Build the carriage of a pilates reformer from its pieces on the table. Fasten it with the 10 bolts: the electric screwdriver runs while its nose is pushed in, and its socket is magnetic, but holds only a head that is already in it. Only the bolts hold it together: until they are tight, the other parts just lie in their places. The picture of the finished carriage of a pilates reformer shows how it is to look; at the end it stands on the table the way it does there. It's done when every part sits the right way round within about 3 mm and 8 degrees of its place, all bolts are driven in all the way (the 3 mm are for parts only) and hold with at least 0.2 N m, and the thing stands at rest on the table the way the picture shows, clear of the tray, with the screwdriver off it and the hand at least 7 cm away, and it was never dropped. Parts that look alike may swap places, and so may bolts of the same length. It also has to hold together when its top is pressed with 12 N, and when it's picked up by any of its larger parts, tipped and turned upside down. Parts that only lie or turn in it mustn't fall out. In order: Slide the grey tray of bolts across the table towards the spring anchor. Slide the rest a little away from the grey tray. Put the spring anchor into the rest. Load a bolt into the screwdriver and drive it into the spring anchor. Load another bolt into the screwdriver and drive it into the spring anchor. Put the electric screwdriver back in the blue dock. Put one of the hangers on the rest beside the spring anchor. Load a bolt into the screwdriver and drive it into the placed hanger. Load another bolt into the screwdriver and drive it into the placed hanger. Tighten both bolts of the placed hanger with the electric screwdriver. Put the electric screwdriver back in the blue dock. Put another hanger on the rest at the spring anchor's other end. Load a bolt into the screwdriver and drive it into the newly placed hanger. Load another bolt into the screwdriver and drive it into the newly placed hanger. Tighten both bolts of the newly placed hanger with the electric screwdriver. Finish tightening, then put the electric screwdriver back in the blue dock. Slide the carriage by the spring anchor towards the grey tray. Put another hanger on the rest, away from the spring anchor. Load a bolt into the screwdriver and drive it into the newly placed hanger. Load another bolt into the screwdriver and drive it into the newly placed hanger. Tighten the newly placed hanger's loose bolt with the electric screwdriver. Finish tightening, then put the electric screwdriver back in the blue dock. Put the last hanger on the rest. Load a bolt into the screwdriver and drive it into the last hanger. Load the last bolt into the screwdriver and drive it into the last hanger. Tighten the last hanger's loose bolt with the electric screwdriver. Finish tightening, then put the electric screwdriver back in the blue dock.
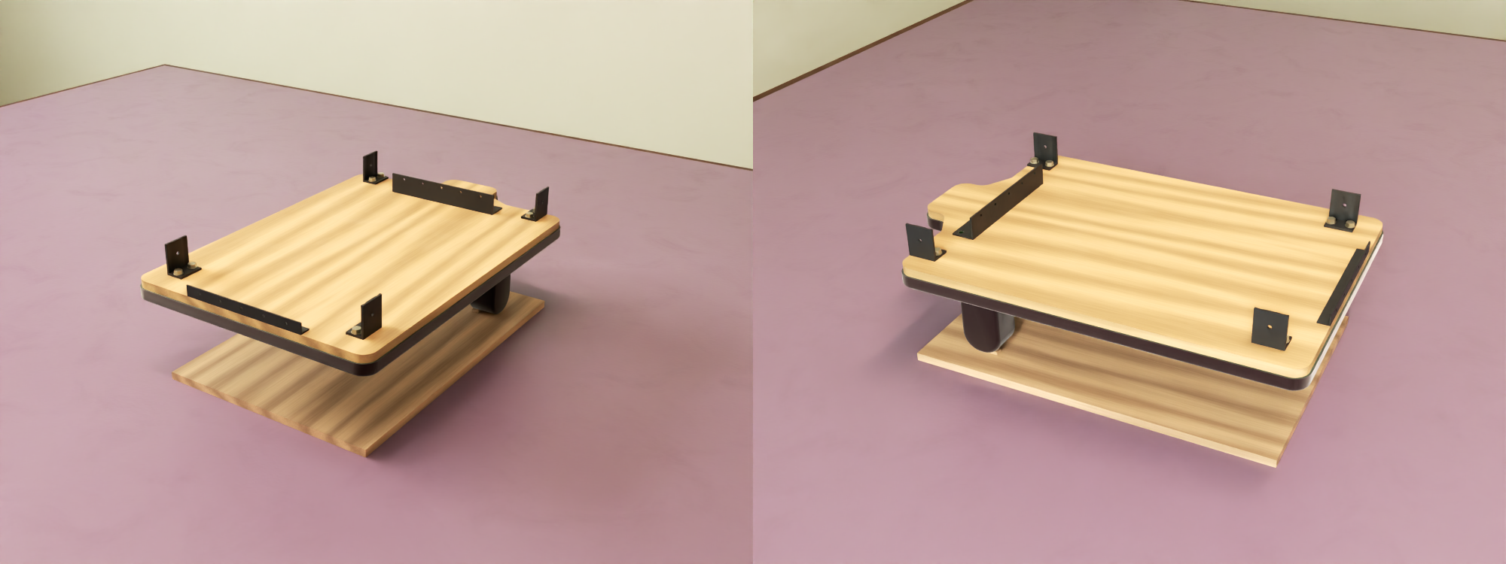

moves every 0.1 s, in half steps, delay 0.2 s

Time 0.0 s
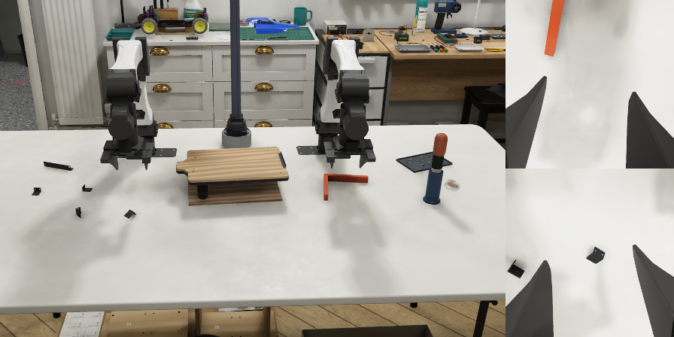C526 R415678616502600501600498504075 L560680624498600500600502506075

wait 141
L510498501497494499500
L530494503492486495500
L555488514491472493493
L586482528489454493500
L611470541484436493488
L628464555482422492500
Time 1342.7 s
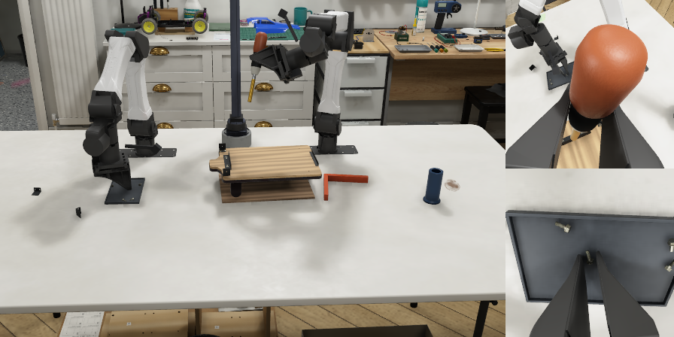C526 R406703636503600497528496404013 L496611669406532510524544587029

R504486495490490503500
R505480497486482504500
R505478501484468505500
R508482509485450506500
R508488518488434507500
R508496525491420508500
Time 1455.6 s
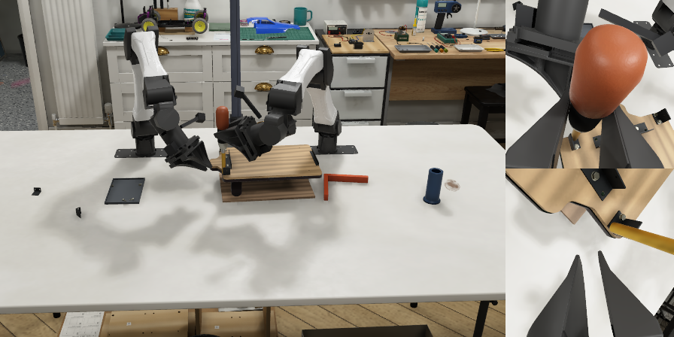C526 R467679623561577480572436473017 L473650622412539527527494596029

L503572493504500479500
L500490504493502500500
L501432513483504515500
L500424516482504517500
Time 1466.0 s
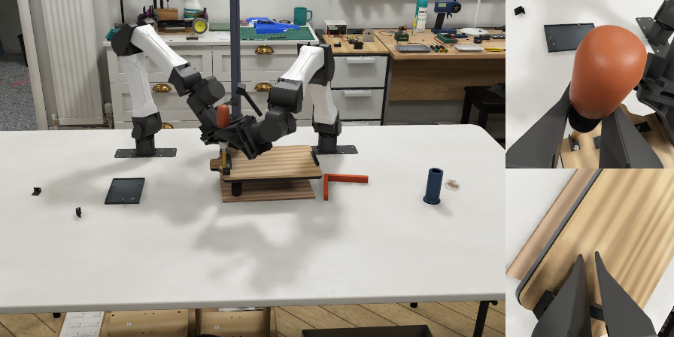C526 R489679661561575476567434465011 L474649624412540525528501596029

hold
hold
hold
hold
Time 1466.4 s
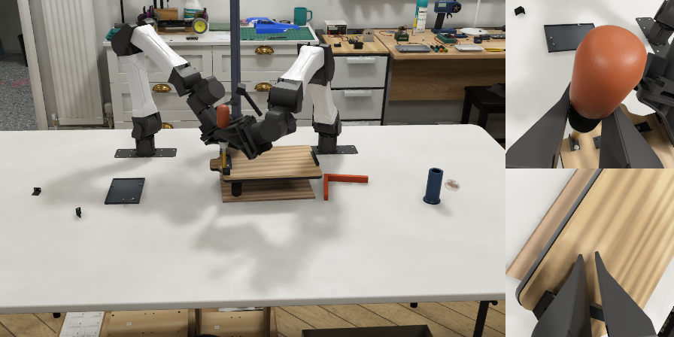C526 R489679661561575476567434465011 L474649624412539525528501596029

hold
hold
hold
L499486503498502504500
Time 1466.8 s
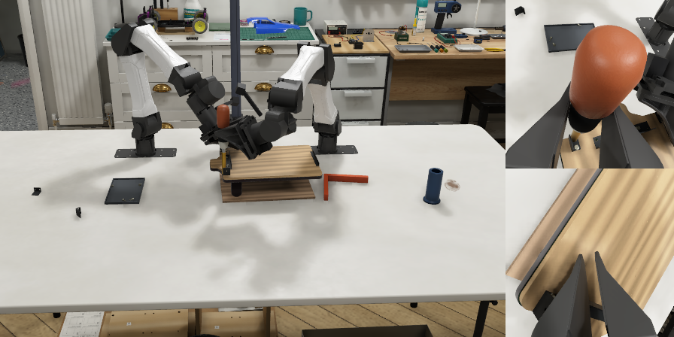C526 R489679661561575476567434465011 L474649624412540525528501596029

L500470504496502509500
L499460505495504512500
hold
L499460505
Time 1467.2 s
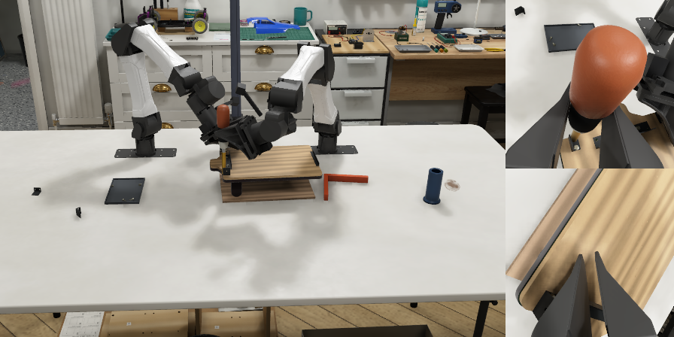C526 R489679661561575476567434465011 L474649624412539525528501596029

hold
hold
hold
hold
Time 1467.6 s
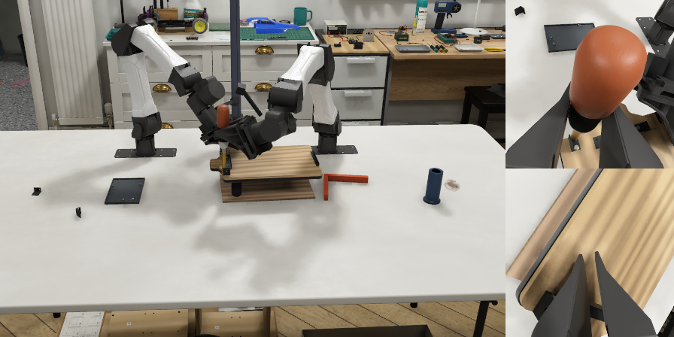C526 R489679661561575476567434465011 L474649624412539525528501596029

hold
hold
hold
hold
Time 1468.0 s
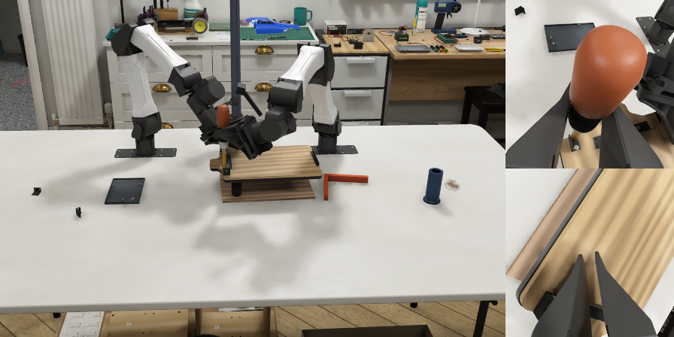C526 R489679661561575476567434465011 L474649624412540525528502596029

hold
hold
R500500500
R502496499499500498500
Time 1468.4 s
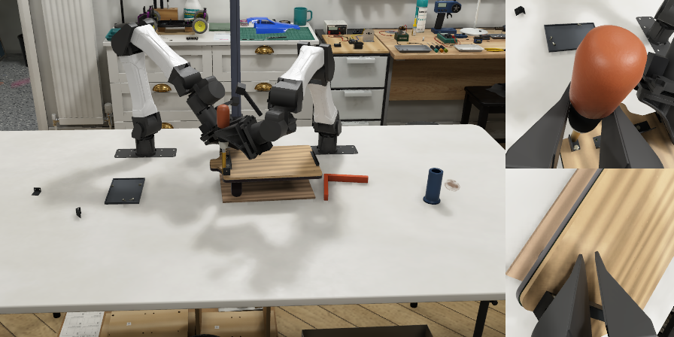C526 R489679661561575476567434465011 L474649624412540525528502596029

hold
R502494499
hold
hold
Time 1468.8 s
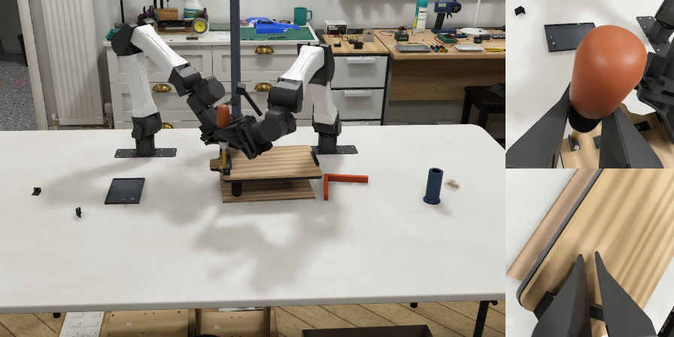C526 R489679661561575476567434465011 L474649624412540525528502596029

hold
hold
hold
hold
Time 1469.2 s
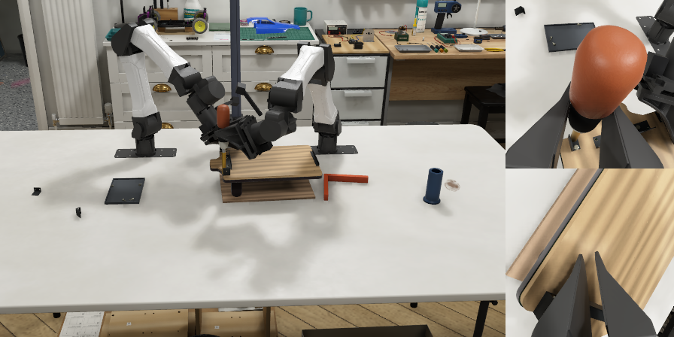C526 R489679661561575476567434465011 L474649624412540525528502596029

hold
hold
hold
hold
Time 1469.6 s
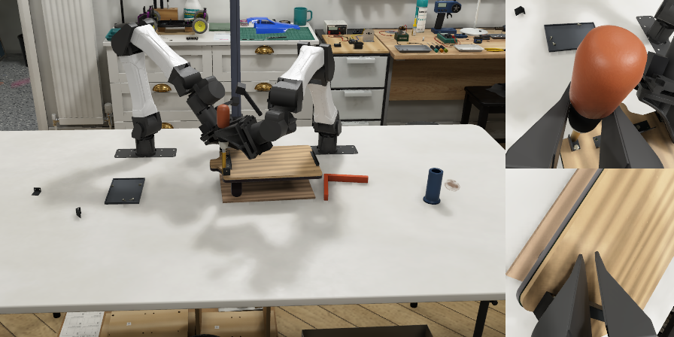C526 R489679661561575476567434465011 L474649624412540525528502596029

hold
hold
hold
hold
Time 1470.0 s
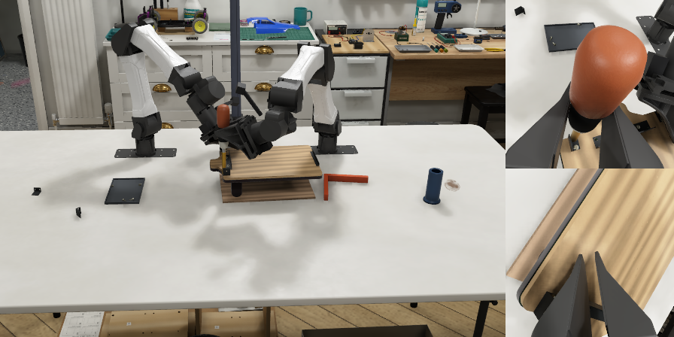C526 R489679661561575476567434465011 L474648624412540525528502596029

hold
hold
hold
hold
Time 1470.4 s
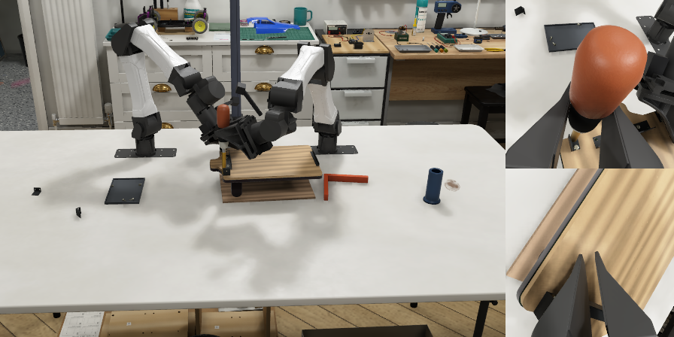C526 R489679661561575476567434465011 L474648624412540525528502596029

hold
hold
hold
hold
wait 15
